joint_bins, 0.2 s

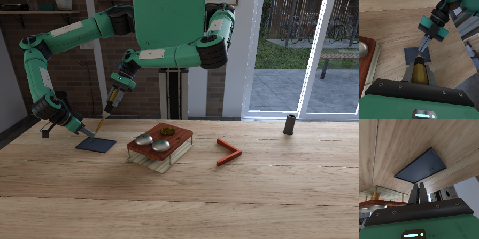R joints 58 61 -87 92 -67 77 -113, 449 -322 65, -44 47 -77, -73 -69 0, 4. L joints 77 -8 -106 111 35 -75 101, 370 -240 179, 43 -43 -79, -52 -84 17, 28. Torso joints 697. Base. Camera 1284 92 537, -90 -4 -43, -4 100 -1

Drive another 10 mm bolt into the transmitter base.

127 135 129 135 125 114 148 23 136 137 134 140 143 126 121 0 130 128 128 128
